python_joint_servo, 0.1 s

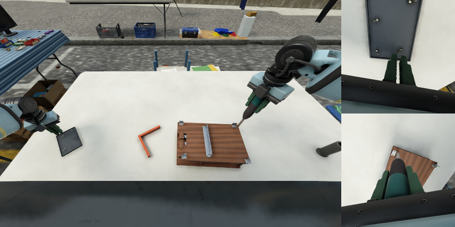R joints 105 59 -81 105 -91 96 -75, 476 -327 250, 0 -1 -100, -86 -51 1, 33. L joints 75 63 -70 58 84 -72 25, 482 598 41, 0 -1 -100, -53 85 -1, 7. Torso joints 460. Base. Camera 155 0 611, 62 0 -78, 0 -100 0
right.servo_j([1.836, 1.031, -1.409, 1.831, -1.592, 1.679, -1.303])
right.gripper.move(0.033)
left.servo_j([1.305, 1.101, -1.220, 1.011, 1.460, -1.259, 0.439])
left.gripper.move(0.007)
torso.move(0.460)
base.move(0.000, 0.000, 0.000)

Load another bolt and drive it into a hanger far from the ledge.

right.servo_j([1.834, 1.031, -1.410, 1.831, -1.594, 1.677, -1.303])
right.gripper.move(0.000)
left.gripper.move(0.009)
